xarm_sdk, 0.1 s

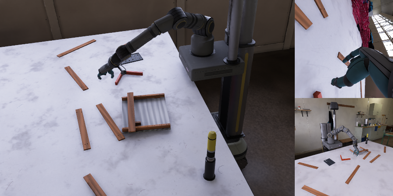R 630 101 850, 0 -42 -91, 100 -4 2, 33, tips 12 8 105, 13 71 105, 6 37 62. Base. Camera 595 1626 1802, -10 -80 -59, -98 16 -6
arm.set_servo_cartesian([630.5, 101.2, 850.5, 178.7, 24.7, 87.2])
arm.set_gripper_position(353)
arm.move_thumb(12.4, 7.7, 104.7)
arm.move_index(13.0, 70.7, 105.0)
arm.move_middle(5.6, 36.7, 61.8)
base.move(0.0, 0.0, 0.0)

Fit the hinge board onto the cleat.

arm.set_servo_cartesian([631.1, 101.3, 851.0, 178.7, 24.7, 87.2])
arm.set_gripper_position(355)
arm.move_thumb(12.5, 7.7, 104.7)
arm.move_index(12.9, 71.2, 105.6)
arm.move_middle(5.6, 36.7, 61.9)
base.move(11.9, -53.9, 0.1)
